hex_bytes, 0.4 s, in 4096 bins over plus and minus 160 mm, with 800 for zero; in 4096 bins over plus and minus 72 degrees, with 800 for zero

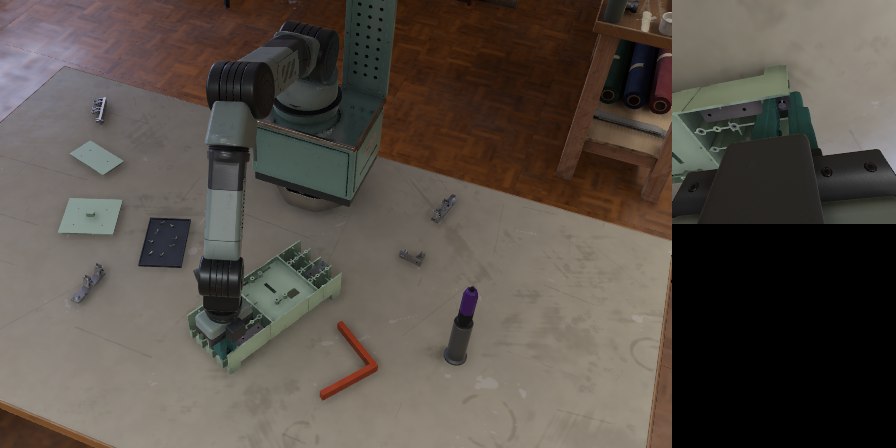R -164 1271 898, -3 100 5, -72 1 -69, 14. Camera 1347, 3 72 70, 100 -4 0

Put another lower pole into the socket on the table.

7A185C7258047FF8B3A97
